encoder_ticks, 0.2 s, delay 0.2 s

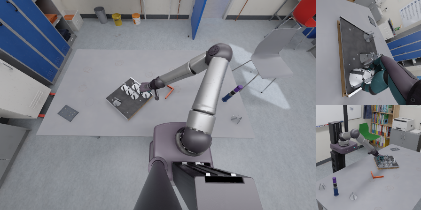R joints 17 68 46 108 26 -3 -128, 471 267 83, 32 6 -94, -8 100 4, 24, tips 15 19 124, 15 71 126, 7 45 63, -10 43 56, -22 42 51. Torso joints 747. Base. Camera 3 155 849, 41 1 -91, 1 -100 0
2237,2820,2575,3277,2343,2012,591,24,15,19,124,15,71,126,7,45,63,-10,43,56,-22,42,51,747,0,0,2048

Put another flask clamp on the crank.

2238,2821,2575,3276,2342,2012,591,46,15,4,124,15,88,126,7,44,69,-10,41,60,-22,40,54,747,0,0,2048
